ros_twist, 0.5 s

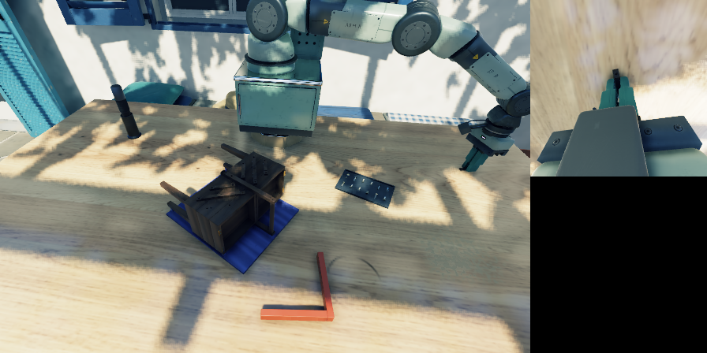R 121 622 14, 0 0 -100, 97 25 0, 8. Camera 816 61 502, -74 -9 -66, -14 99 1

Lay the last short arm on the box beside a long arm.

twist: {linear: {x: 0.033, y: -0.061, z: 0.083}, angular: {x: 0.00, y: 0.00, z: 0.00}}
gripper: {position: 0.006}
